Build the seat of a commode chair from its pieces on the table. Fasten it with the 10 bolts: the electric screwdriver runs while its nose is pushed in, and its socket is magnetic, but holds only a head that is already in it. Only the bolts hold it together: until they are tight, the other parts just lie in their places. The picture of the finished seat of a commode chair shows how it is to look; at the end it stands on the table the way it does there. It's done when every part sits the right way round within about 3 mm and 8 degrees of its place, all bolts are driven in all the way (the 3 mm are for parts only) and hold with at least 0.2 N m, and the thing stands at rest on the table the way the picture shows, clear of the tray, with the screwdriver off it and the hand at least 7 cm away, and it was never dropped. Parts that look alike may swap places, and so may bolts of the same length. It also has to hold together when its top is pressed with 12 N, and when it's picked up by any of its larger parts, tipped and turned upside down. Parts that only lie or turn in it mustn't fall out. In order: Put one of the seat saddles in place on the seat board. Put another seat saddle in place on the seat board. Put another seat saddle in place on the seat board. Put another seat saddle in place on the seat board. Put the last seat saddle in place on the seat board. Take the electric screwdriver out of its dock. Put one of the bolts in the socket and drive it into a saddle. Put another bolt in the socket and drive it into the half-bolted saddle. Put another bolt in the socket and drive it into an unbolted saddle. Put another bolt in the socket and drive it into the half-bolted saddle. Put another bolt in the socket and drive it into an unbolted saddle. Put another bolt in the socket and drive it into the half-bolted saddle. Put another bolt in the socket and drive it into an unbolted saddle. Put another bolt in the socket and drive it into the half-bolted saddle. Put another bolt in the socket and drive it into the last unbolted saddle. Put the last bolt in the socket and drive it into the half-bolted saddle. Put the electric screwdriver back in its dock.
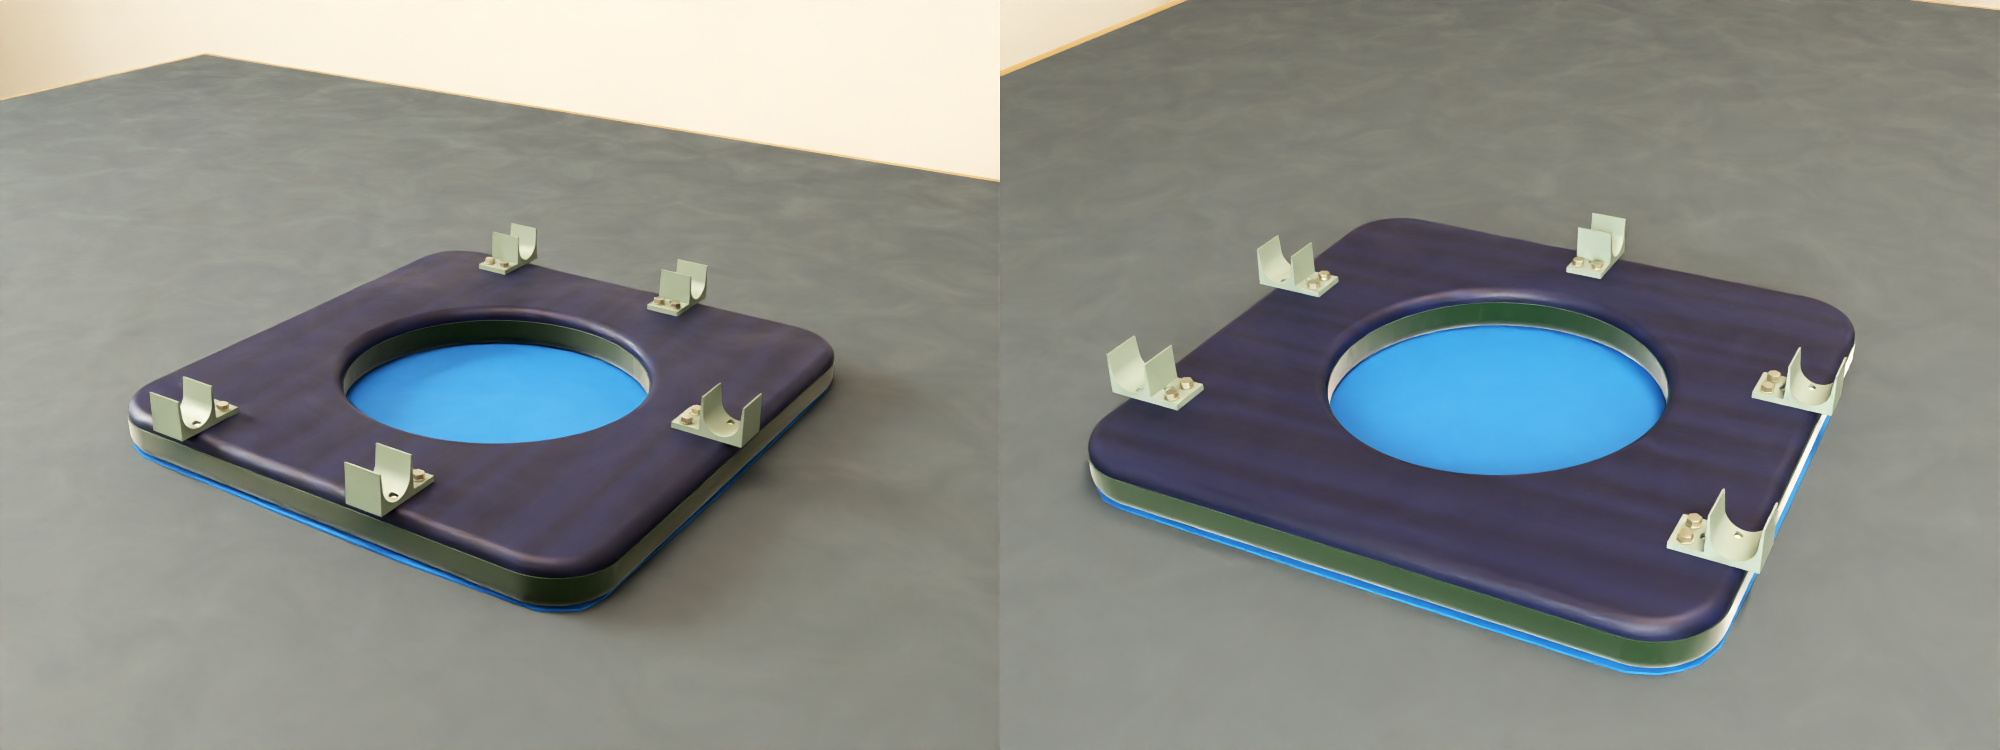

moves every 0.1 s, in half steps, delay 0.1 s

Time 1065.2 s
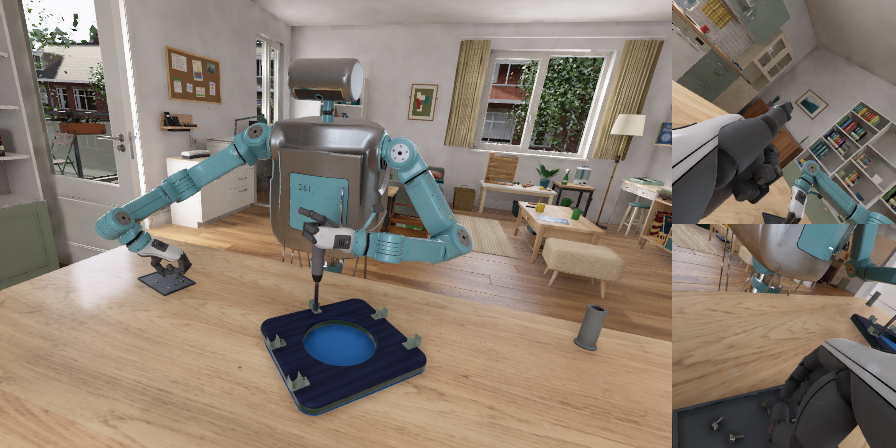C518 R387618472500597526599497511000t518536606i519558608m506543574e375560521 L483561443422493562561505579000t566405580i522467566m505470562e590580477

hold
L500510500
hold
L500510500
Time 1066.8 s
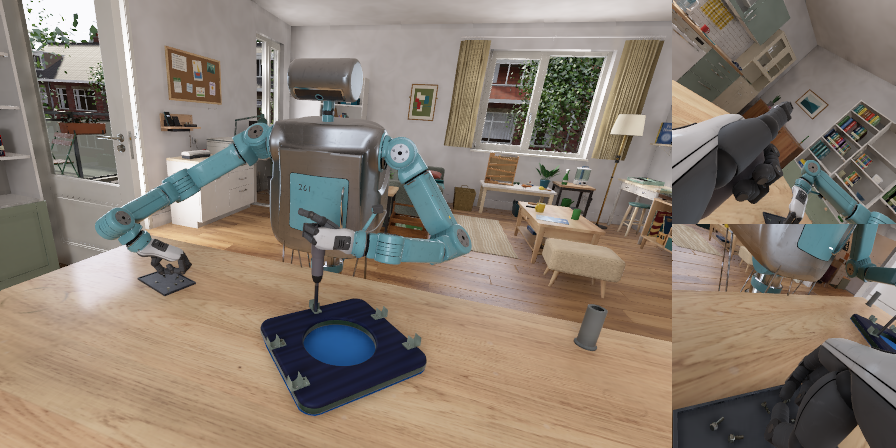C518 R387618472500597526599497511000t518536606i519558608m506543574e375560521 L482562443422493562561505579000t566405580i522467566m505470562e590580477

hold
L502512499
hold
L500510500
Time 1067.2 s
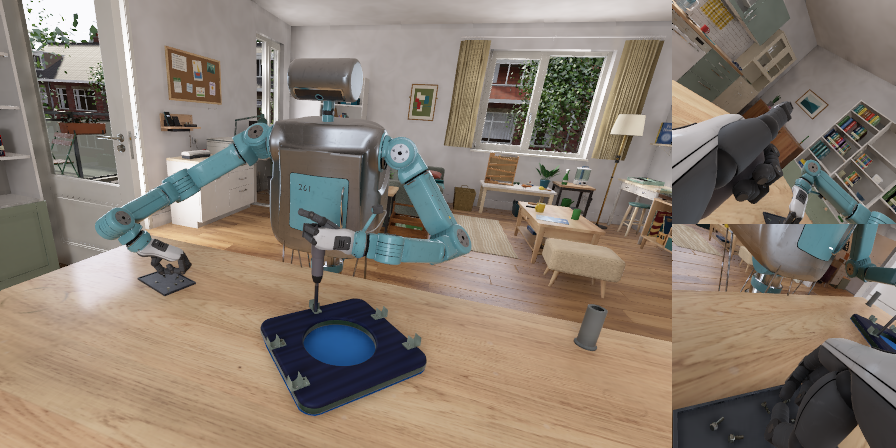C518 R387618473500597526599497511000t518536606i519558608m506543574e375560521 L483562443421493561561505579000t566405580i522467567m505470563e590580477

hold
hold
hold
hold
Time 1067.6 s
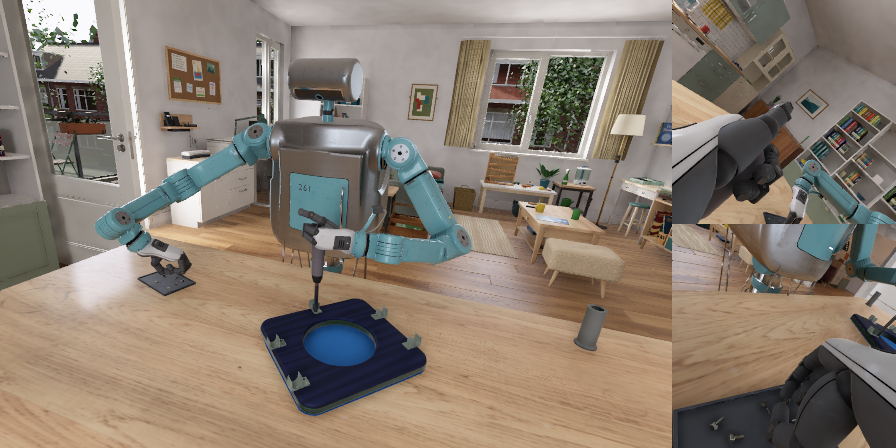C518 R387618473500597526599497511000t518536606i519558608m506543574e375560521 L482562443421493562561505579000t566405580i522467566m505470562e590580477

hold
Le439554555
hold
hold
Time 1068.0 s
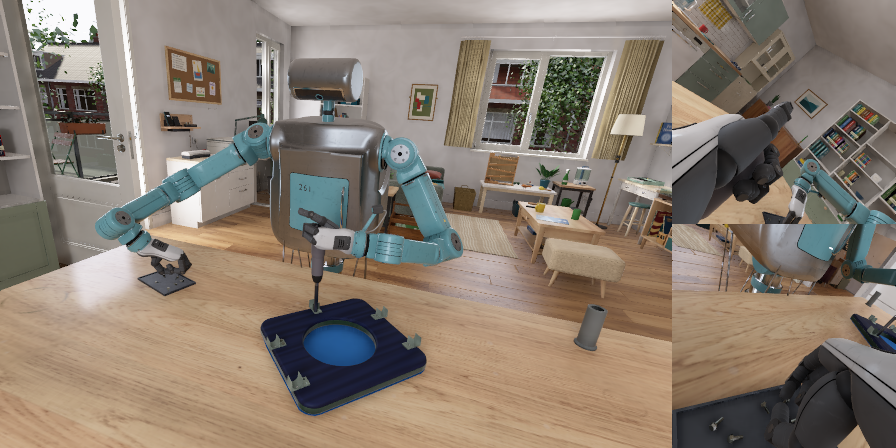C518 R387618473500597526599497511000t518536606i519558608m506543574e375560521 L482562443421493561561505579000t566405580i522467566m505470562e582587483

hold
hold
hold
hold
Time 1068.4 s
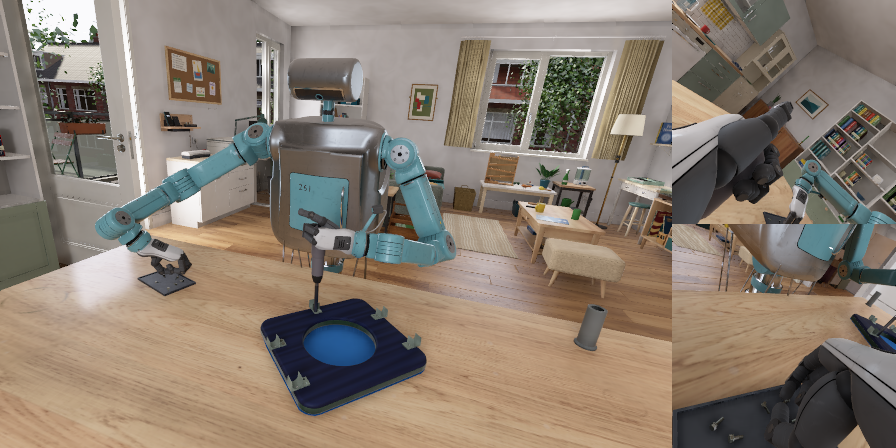C518 R387618473500597526599497511000t518536606i519558608m506543574e375560521 L482562443422493562561505579000t566405579i522467566m505470562e582587483

hold
hold
hold
hold
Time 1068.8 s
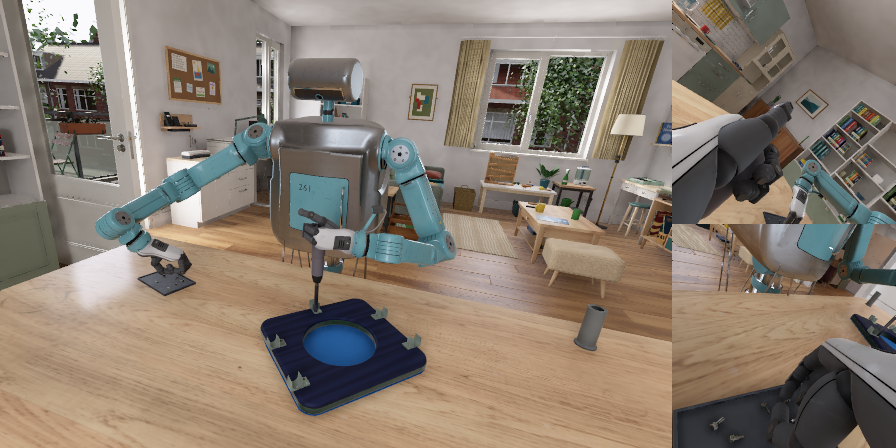C518 R387618473500597526599497511000t518536606i519558608m506543574e375560521 L482562443422493562561505579000t566405580i522467566m505470562e582587483

hold
hold
hold
hold
